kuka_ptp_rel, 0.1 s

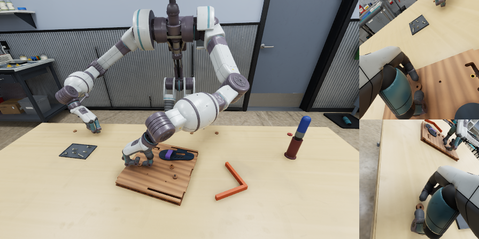R joints 6 58 8 107 88 -65 -57, 498 -462 4, 0 0 -100, 50 86 0, 11, tips 24 36 133, 26 80 135, 9 53 89. L joints 81 17 -67 71 84 -63 -49, 759 -103 21, 0 -1 -100, 1 100 -1, 14, tips 24 -34 133, 26 -82 135, 9 -55 93. Torso joints 466. Base. Camera 1233 127 550, -85 -9 -52, -8 100 -3

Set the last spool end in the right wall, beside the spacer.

R: PTP_REL {A1 -0.06, A2 -0.06, A3 -0.04, A4 0.04, A5 -0.08, A6 0.08, A7 0.00}
R: GRIP(13.0)
L: PTP_REL {A1 0.00, A2 0.02, A3 0.00, A4 0.05, A5 -0.01, A6 0.00, A7 0.02}
L: GRIP(14.5)
